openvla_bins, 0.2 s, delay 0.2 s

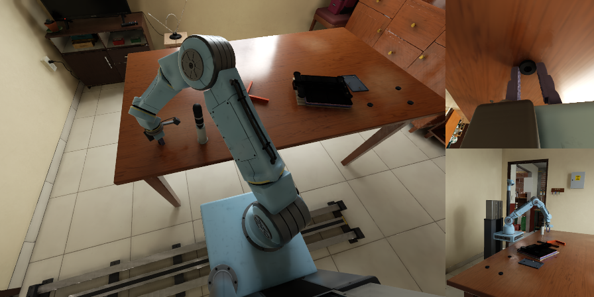R -270 -29 739, 0 54 84, -69 -61 39, 26. Base. Camera 624, 0 -54 -84

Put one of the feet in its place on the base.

128 125 124 128 128 128 0 128 128 128
